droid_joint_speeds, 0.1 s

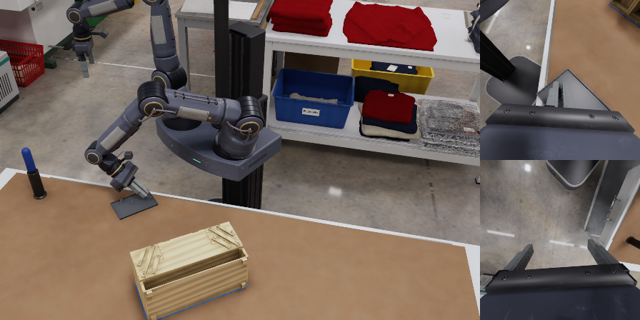R joints 81 -11 28 102 -7 72 -7, 235 -489 311, 0 0 -100, 71 71 0, 110. L joints -38 82 -4 67 154 -89 172, 392 -4 30, -33 62 -71, 88 47 0, 6. Torso joints 506. Base. Camera 1134 1082 1186, -60 -51 -62, -66 75 2

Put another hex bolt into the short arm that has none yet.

[0.00, 0.00, 0.00, 0.00, 0.00, 0.00, 0.00, 0.00, 0.04, -0.58, 0.02, 0.41, -0.05, 0.13, -0.08, 1.00, -0.001, 0.000, 0.000, 0.00]
